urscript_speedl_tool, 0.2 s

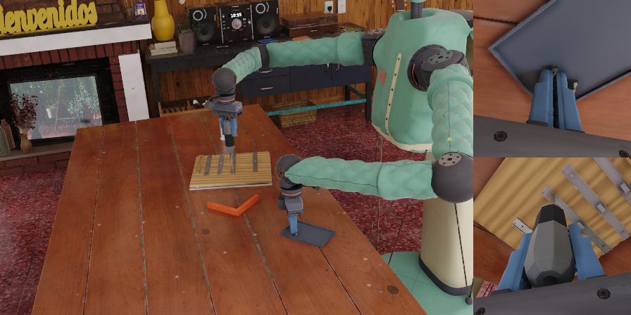R -85 714 1926, 0 100 0, -83 0 56, 34. L 108 884 1471, 0 100 0, 10 0 -99, 2. Camera 1659, -3 39 92, 100 8 0

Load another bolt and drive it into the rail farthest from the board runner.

speedl(in_tool([0.002, -0.003, -0.019, 0.00, 0.00, 0.00]), a=5) # right
rq_move(255) # right
speedl(in_tool([0.001, -0.001, -0.010, 0.00, 0.00, 0.00]), a=5) # left
rq_move(255) # left
